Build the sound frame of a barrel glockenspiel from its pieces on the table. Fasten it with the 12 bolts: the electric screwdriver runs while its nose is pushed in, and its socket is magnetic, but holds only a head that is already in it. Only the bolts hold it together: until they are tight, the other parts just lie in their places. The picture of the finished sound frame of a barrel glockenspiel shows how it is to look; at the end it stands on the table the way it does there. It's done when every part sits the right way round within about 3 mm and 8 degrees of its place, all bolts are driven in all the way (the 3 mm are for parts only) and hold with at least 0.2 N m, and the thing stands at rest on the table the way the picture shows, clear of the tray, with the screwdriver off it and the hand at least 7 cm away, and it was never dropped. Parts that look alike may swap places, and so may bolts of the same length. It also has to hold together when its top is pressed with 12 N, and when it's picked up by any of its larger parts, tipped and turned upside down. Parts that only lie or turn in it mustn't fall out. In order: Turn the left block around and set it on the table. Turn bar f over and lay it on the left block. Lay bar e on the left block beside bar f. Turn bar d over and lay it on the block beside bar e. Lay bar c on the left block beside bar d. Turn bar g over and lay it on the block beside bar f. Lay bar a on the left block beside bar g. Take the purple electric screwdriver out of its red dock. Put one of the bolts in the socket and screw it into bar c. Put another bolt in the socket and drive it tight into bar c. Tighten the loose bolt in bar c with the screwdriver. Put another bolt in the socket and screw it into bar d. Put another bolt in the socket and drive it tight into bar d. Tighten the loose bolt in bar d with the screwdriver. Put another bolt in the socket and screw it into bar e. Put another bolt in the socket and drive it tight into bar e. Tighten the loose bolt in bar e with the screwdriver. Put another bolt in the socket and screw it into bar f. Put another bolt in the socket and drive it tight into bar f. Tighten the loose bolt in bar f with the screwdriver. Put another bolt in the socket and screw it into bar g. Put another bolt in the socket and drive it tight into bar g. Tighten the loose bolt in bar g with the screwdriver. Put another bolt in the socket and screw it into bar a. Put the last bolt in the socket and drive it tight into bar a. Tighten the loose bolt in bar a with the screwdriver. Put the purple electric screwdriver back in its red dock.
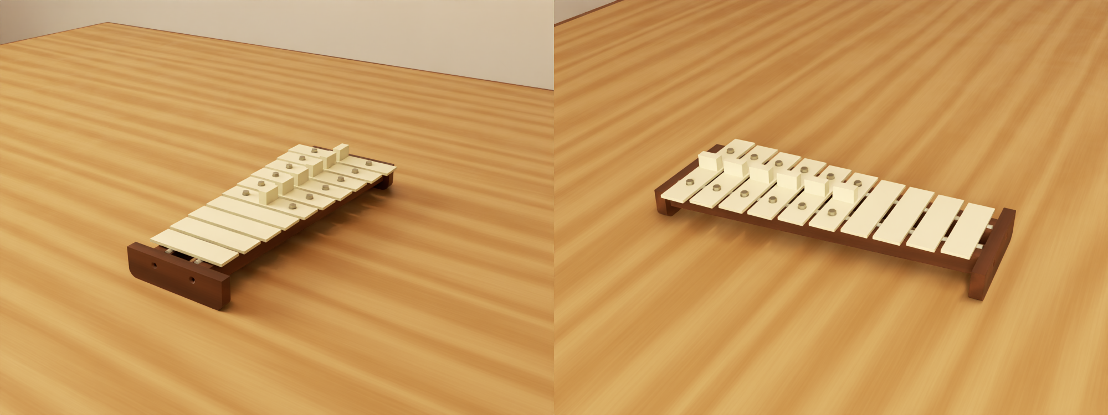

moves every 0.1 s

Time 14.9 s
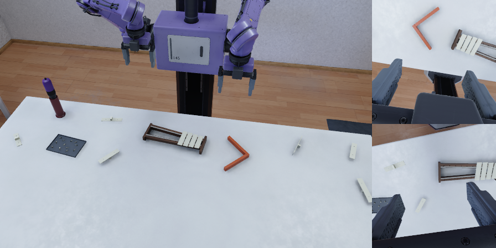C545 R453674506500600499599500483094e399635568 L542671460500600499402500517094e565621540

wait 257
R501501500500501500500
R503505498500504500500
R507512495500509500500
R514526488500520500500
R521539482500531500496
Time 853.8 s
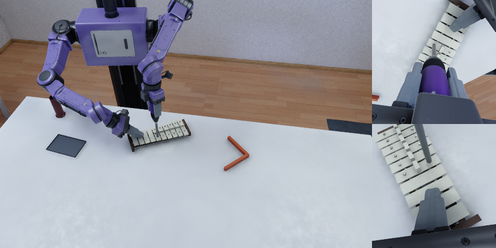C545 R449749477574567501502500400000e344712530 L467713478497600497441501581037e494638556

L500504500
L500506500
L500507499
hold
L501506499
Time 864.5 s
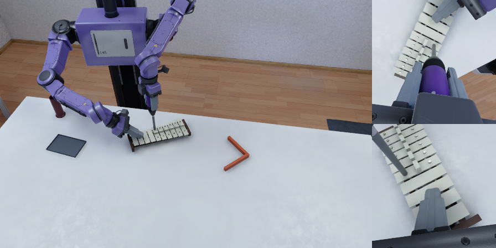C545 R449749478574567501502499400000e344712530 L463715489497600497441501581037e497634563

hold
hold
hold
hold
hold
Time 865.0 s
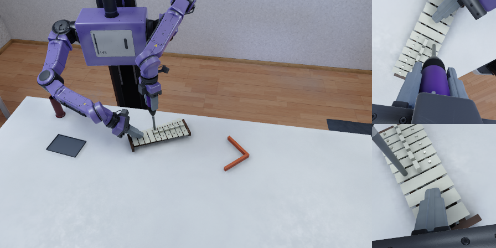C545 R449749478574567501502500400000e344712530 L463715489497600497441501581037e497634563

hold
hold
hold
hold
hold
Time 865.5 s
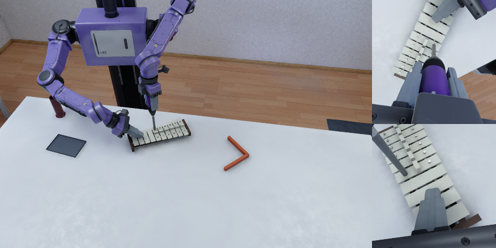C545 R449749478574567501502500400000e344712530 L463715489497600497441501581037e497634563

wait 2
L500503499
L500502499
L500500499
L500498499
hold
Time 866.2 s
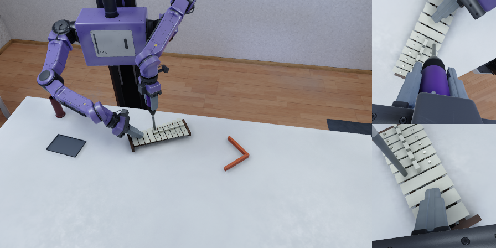C545 R449749478574567501502500400000e344712530 L463714489497600497441500581037e497634563

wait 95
L500498500
L500494500
L501483500
L501467500
L500452501501500499500
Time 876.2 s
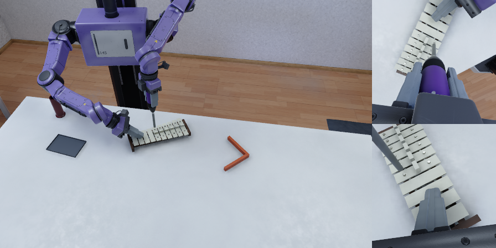C545 R449749477574567501502500400000e344712530 L463708489497600497441500581037e497633564

L499442500501500498500
R500502500 L499444499
R500501500 L499454499501500498500
R499495500 L500469499
R497486501500500501500 L500483500
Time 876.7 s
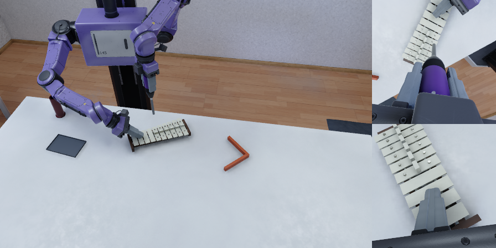C545 R449748477574567501501500400000e344712530 L463689489499600499441501581037e493629568

R487478503500500504500 L500492500
R473475508500500508500
R457475513500500512500
R444477517500500515500
R436477518500500517500e455471505
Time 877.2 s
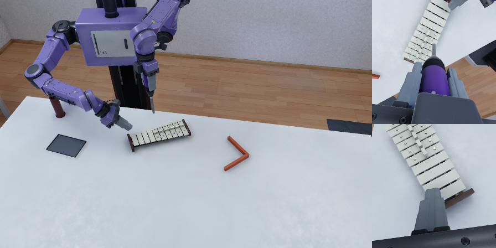C545 R435738481564577500501499400000e333704529 L463688489499600499441500581037e492629568

R433477517500499519500
R432475517500499519500
R431473518500499519500
R430473519501500519500
R429472520501500520500
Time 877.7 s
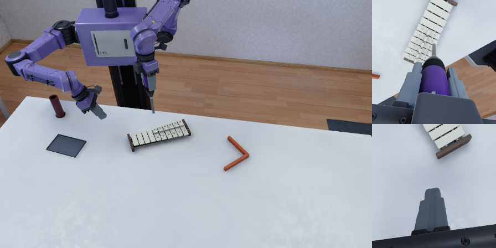C545 R406728488542591500501499400000e316690534 L463688489499600499441500581037e492629568

R429473520501500520500
R430472519500499520500
R431472518501499519500
R431472518501500519500e475472525
R432474517501500519500
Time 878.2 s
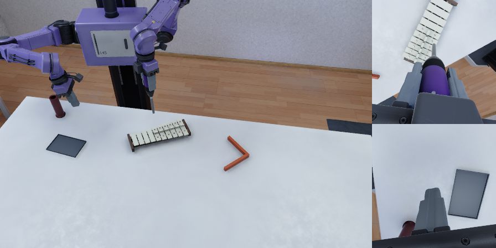C545 R378716496517599499502499400000e303676544 L463688489499600499441500581037e492629568

R435475516500500518500
R448480513500500515500
R466486510501500510500
R482492506501500506500
hold
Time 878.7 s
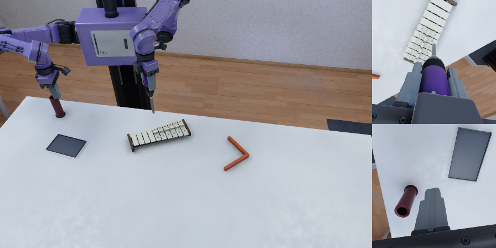C545 R361710500501600499502499400000e296669552 L463688489499600499441501581037e492629568

hold
hold
hold
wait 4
R499500501 B500500497
R495500502500501500500 L495499499500501500500 B500500486
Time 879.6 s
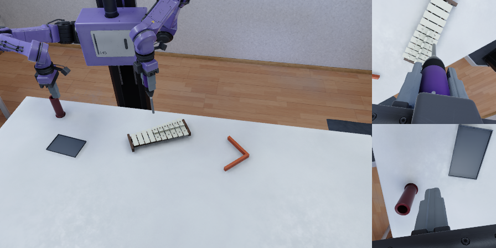C545 R360710500500600500501500400000e296669552 L463688489499600499442501581037e492629568

R487500506500503500500 L486498495500503500500 B500500470
R476500511500506500500 L472498491500506500500 B500500454
R469500516500507500500 L462498489500508500500e480507482 B500500441
R468500518500508500500 L460499492500508500500 B500500432
R474499518500507500500 L466499495500507500500 B500500428
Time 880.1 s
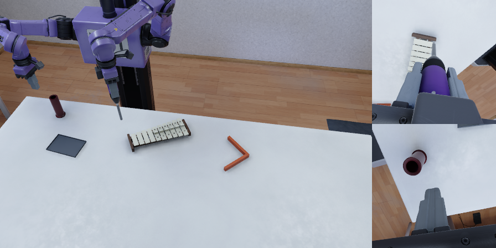C545 R329710518500600500474500404000e282671580 L424688479499600500467500594037e476630550

R482499515500505500500 L476498498499505500500 B500500428
B500500433
R500499502 L499499501500500500500 B500500441
R507500493501498501500 L511499500500498500500 B500500453
R514500485501496501500 L523499498500496501500 B500500468
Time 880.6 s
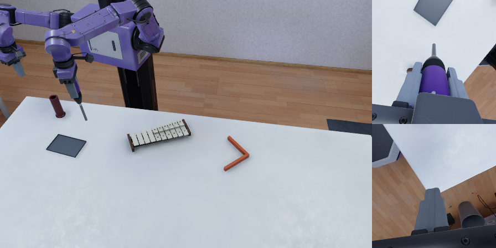C545 R308710540500600500452500412000e276672614 L391688480500600499490501599037e454631536

R520500478500493500500 L533499496500494501500 B500500485
R524499473500492500500 L540499496500492501500
R523499474500492500500 L539499497500492500500
R518500480500494500500 L529498499500494500500
R510500489 L517498500
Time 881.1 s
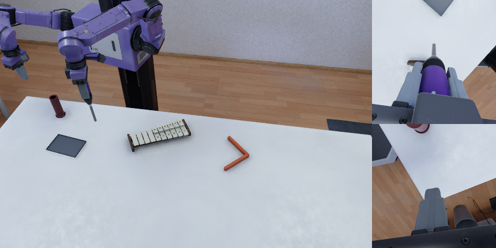C545 R315710532499600501459500409000e279669606 L403688478498600499482500598037e463629537

R504500495 L508498500500498499500
hold
hold
hold
L500499501
hold
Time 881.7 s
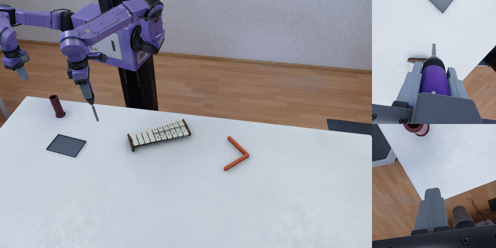C545 R316710531500600500460500408000e279668605 L405688478499600499480501598037e464629538

hold
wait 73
R497502499 L497498503500501500500
R492506496 L492498506500502500500
R481516490 L478497516500505500500
R470525483 L463495526500509500500
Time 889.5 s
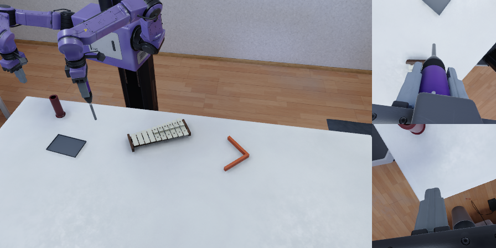C545 R312713529500600500460500408000e279669605 L401688481499600499484501599037e463628538

R465528481 L450494536500512501500
R467526482 L444494541500513501500
R477518488 L443494542500514501500
L443493543501514501500
R496503498 L443494543501515501500
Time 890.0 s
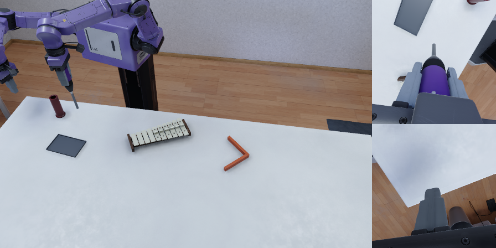C545 R302721523500600500460500408000e279673603 L378686497498600500503500600037e451627542

L443495543501515501500e465504505
L443495543500515502500
L443494542500514502500
L444495541500514502500
L446496539500513501500
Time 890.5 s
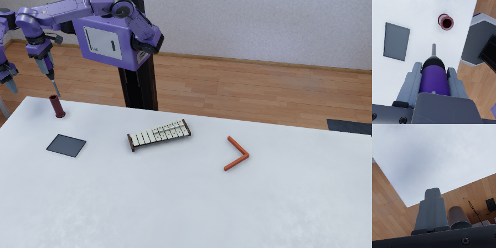C545 R302721523500600500460500408000e279673603 L354684515497600501523500597037e435629545

L456502532500511501500
R500500500 L469508523500507501500
L484511513500504501500
L494510506
L499506502
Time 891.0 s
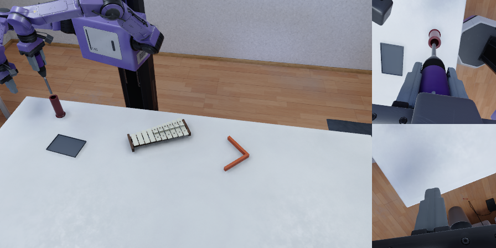C545 R302721523500600500460500408000e279673603 L343688522496600501532500595037e425632547

L500503501
hold
L501500500
hold
hold
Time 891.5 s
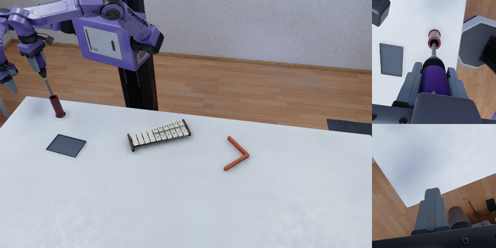C545 R302721523500600500460500408000e279673603 L343689522496600501532500595037e425632547

hold
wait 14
L500501501
L499504501
L500514501
L500524501
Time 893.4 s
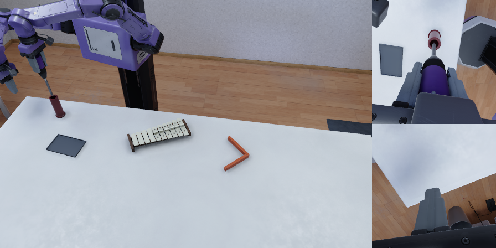C545 R302721523500600500460500408000e279673603 L343690523496600501532501595037e425633547

L501534501
L501540501
L502543501
L502543501
L501540501
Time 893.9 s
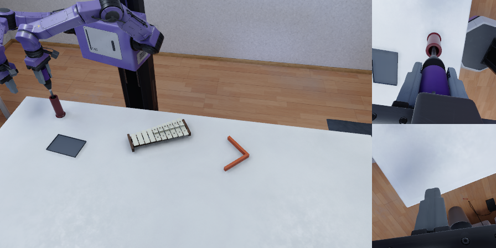C545 R302721523500600500460500408000e279673603 L343707523496600501532500595037e424634545

L501535501e495508492
L500526501
L500516501
L500509500
L501507500
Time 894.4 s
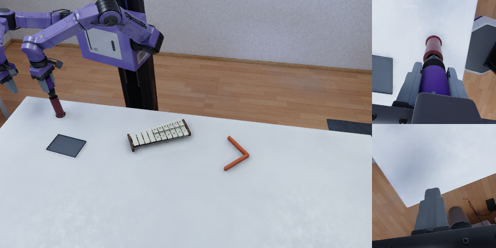C545 R302721523500600500460500408000e279673603 L343718523496600501532500595037e422637543

L501507500
L501507500
L500505500
L500503500
hold
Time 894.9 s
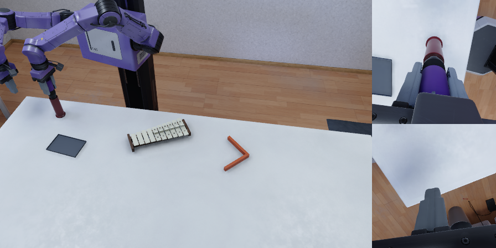C545 R302721523500600500460500408000e279673603 L343720523496600501532501595037e422637542

hold
hold
hold
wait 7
R500500500500500500540 L500503501501500500523
R500500500500500500540
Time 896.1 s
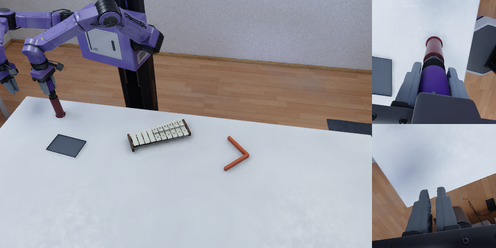C545 R302721523500600500460500408028e279673603 L343721523496600501532500595055e421638542

R500500500500500500540
R500500500500500500520 L500500500500500500500
hold
L501499500
hold
hold
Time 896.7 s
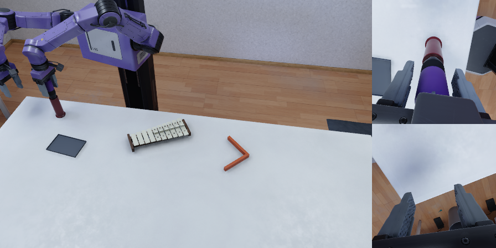C545 R302721523500600500460500408060e279673603 L343721523496600501532500595060e421638542

hold
L500497500
L500493500
L499484500
L500475500
L500468499
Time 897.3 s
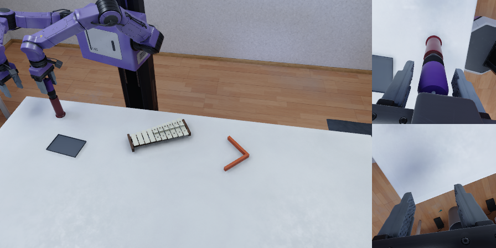C545 R302721523500600500460500408060e279673603 L343715523496600501532500595060e422637543

L501464499
L501462499
L500461500
L500463500
L500467500
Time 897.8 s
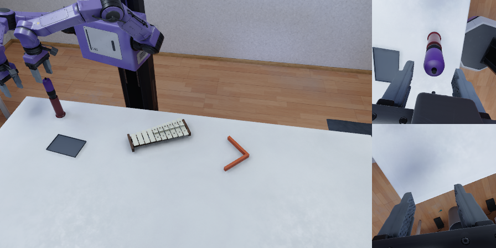C545 R302721523500600500460500408060e279673603 L343700523496600501532500595060e425634545

L500476499
L500485499
hold
hold
hold
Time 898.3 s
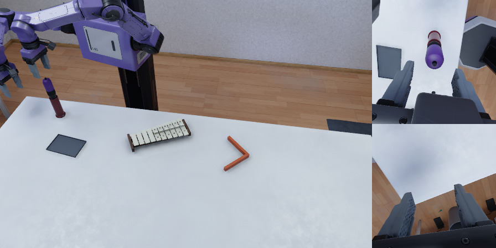C545 R302721523500600500460500408060e279673603 L343695522496600501532500595060e425633546

hold
hold
hold
hold
hold
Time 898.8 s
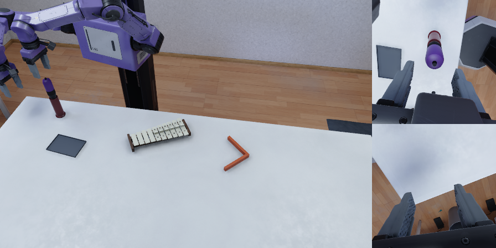C545 R302721523500600500460500408060e279673603 L343695522496600501532500595060e425633546

hold
hold
hold
hold
hold
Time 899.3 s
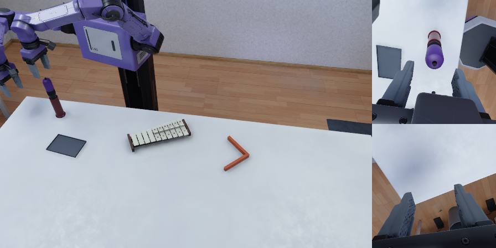C545 R302721523500600500460500408060e279673603 L343695522496600501532500595060e425633546

done
